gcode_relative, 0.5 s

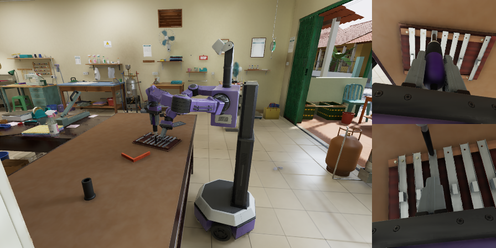R 481 196 56, 10 70 -71, 99 -14 0, 0. L 493 274 186, 0 -1 -100, 97 -23 1, 30. Base. Camera -65 1325 581, 29 -90 -33, -95 -30 0

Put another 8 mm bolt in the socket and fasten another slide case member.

T1 G91 G1 X-0.5 Y0.7 Z-0.9 A0.2 B-0.1 C-0.3 S0.3
T2 G91 G1 X-0.3 Y-0.4 Z-2.2 A0.0 B0.0 C0.0 S0.0
